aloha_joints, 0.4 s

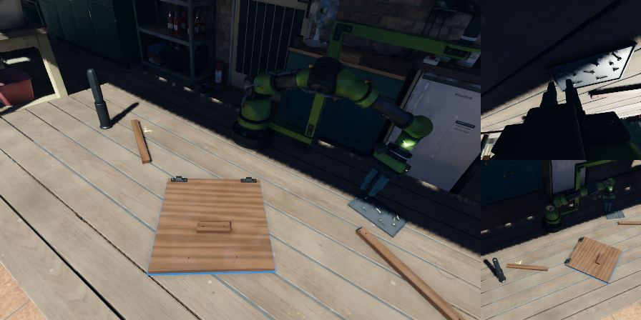R joints -60 60 55 83 -98 104 -62, 59 464 42, 38 -17 -91, 41 91 0, 20. Camera 792 431 593, -67 -40 -62, -57 82 8
[-1.049, 1.046, 0.958, 1.440, -1.702, 1.818, -1.075, 0.21]

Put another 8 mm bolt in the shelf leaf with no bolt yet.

[-1.042, 1.071, 0.974, 1.435, -1.732, 1.827, -1.071, 0.13]
